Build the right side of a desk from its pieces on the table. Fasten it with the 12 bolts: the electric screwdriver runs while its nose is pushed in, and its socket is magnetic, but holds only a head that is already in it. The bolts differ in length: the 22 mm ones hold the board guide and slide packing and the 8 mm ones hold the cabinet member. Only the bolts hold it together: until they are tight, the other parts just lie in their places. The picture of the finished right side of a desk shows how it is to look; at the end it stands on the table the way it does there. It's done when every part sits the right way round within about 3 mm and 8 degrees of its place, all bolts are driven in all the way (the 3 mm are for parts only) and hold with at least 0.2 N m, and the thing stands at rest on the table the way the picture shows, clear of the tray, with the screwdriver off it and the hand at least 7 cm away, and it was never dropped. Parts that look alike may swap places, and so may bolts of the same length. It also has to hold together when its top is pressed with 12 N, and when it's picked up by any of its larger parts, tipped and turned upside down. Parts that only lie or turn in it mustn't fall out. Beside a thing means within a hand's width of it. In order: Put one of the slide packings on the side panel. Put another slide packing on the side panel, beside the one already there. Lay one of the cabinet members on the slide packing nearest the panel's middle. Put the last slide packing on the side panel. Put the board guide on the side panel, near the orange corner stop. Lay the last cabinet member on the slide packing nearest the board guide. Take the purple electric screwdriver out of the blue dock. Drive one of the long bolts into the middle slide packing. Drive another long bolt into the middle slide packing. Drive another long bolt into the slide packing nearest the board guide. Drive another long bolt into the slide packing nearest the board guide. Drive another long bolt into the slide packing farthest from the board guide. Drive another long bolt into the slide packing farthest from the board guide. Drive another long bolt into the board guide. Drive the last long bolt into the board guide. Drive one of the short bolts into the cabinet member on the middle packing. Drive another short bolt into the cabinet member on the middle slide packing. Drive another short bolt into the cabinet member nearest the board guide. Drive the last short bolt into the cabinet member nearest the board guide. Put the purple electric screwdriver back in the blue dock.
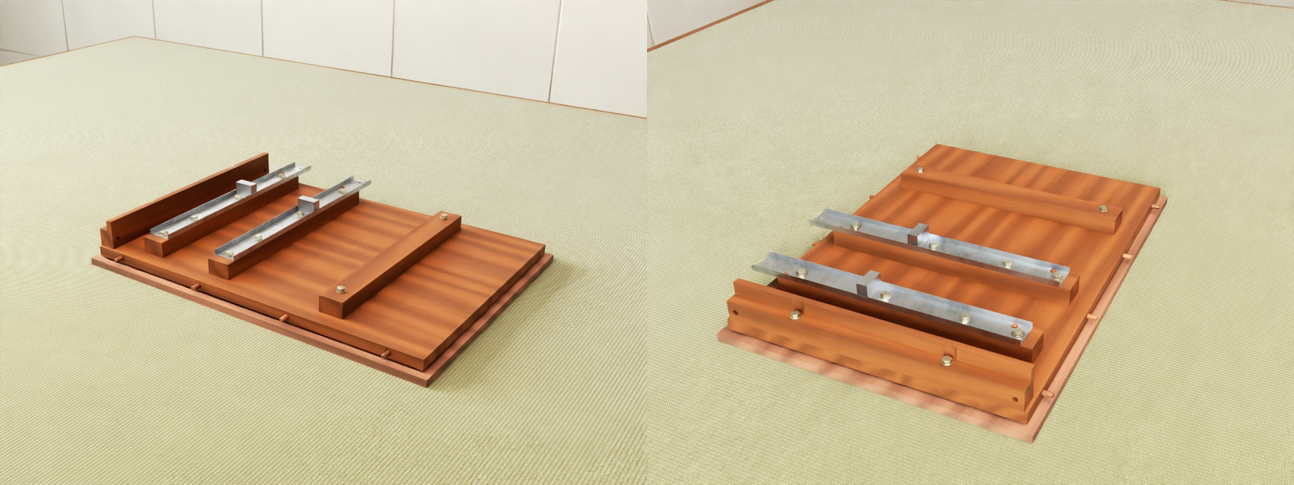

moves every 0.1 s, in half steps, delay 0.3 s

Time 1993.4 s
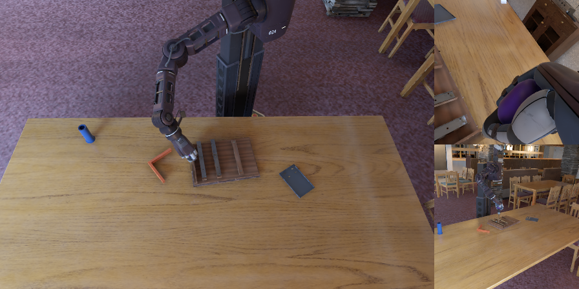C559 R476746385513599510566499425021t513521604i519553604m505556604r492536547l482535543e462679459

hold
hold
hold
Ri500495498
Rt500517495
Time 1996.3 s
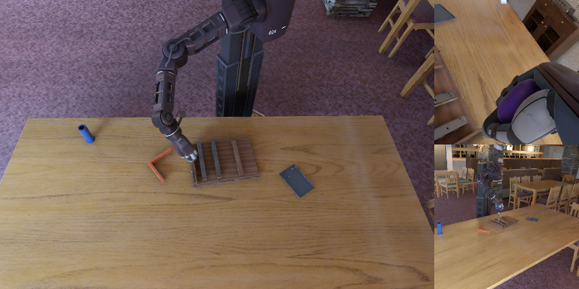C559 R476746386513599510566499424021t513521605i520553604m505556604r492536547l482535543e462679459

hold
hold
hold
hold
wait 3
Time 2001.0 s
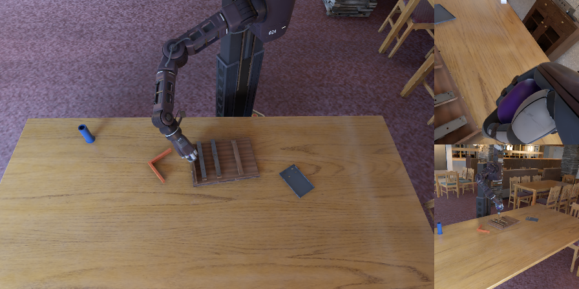C559 R476746386513599510566499424021t513521605i520553604m505556604r492536547l482535543e462679459

hold
hold
hold
hold
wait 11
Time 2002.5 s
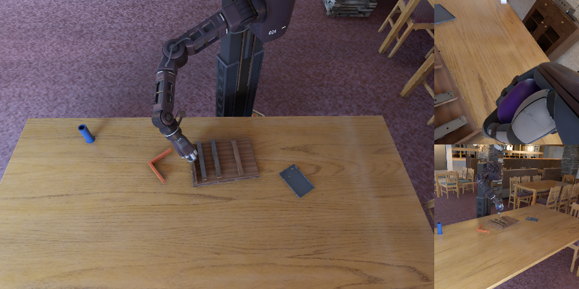C559 R476746386513599510566499425021t513521605i520553604m505556604r492536547l482535543e462679459

hold
Rm499490497
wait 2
Rm500490496
Rt500516496
hold
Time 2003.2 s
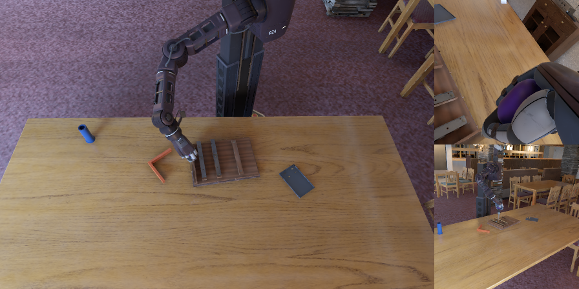C559 R476746386513599510566499424021t513521605i519553604m504556604r492536547l482535543e462679459

hold
hold
hold
hold
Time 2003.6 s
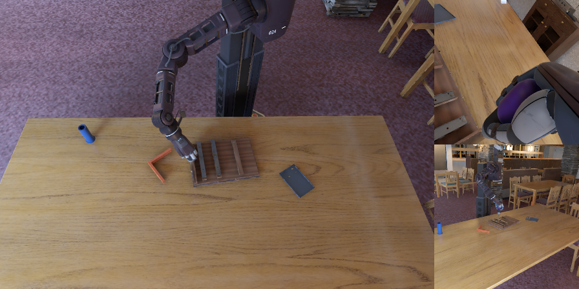C559 R476746386513599510566499424021t513521605i519553604m505556604r492536547l482535543e462679459

hold
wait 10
Rt499516495
hold
hold
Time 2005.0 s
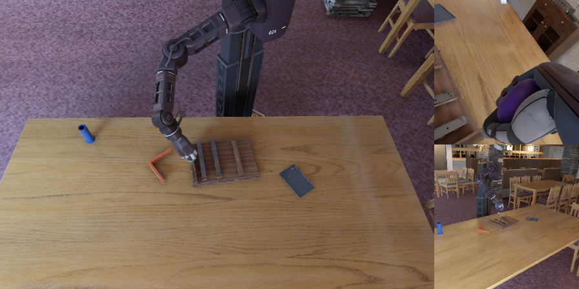C559 R476746386513599510566499424021t513521605i519553604m505556604r492536547l482535543e462679459

hold
hold
hold
Rt501517496
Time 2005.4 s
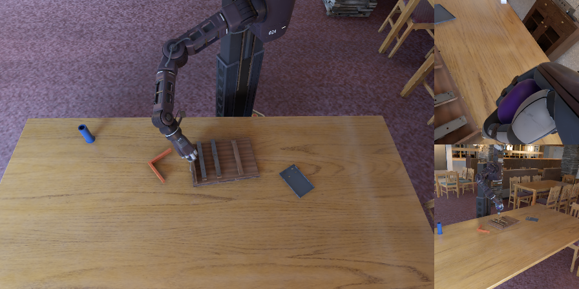C559 R476746386513599510566499424021t512521604i519553604m505556604r492536547l482535543e462679459

hold
hold
hold
hold
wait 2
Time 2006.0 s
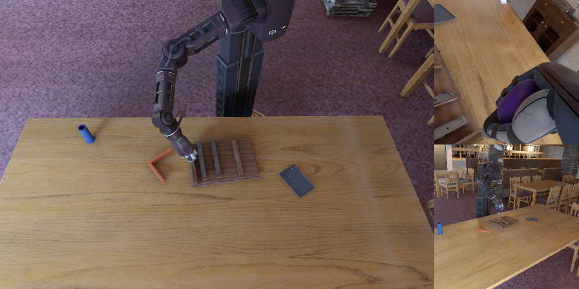C559 R476746386513599510566499424021t513521605i519553604m505556604r492536547l482535543e462679459

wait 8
Rt500516495
hold
hold
hold
hold
hold
